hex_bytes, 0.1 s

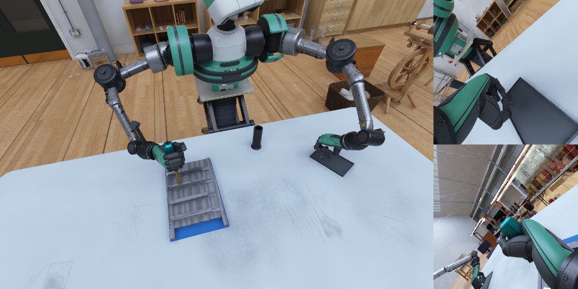R -112 484 459, 99 -7 15, 14 -19 -97, 0, tips 36 64 103, 20 36 71, 5 35 71, -9 30 68, -20 28 67. L 417 666 583, -13 99 1, 42 7 -91, 0, tips 17 -36 107, 19 -57 108, 6 -44 74, -10 -40 66, -21 -39 60. Base. Camera 694, -4 71 70, 100 5 0

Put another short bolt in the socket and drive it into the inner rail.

7FA7FE803800800800FFF800800800800800800800800800800800800800800800800800800800800800FFF800800800800800800800800800800800800800800800800800800
